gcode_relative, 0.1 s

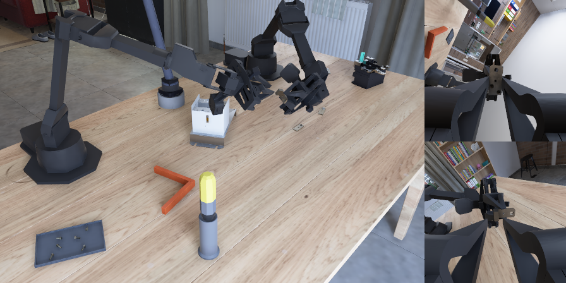R 460 -34 212, 26 87 -41, 81 -43 -40, 22. L 484 9 189, -4 -95 31, 52 24 82, 17. Camera 1019 -832 664, -59 60 -54, 72 69 -1

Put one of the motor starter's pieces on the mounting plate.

T1 G91 G1 X2.5 Y4.4 Z-1.5 A0.1 B0.1 C-0.1 S21.6
T2 G91 G1 X0.0 Y0.0 Z0.0 A0.0 B0.0 C0.0 S6.9
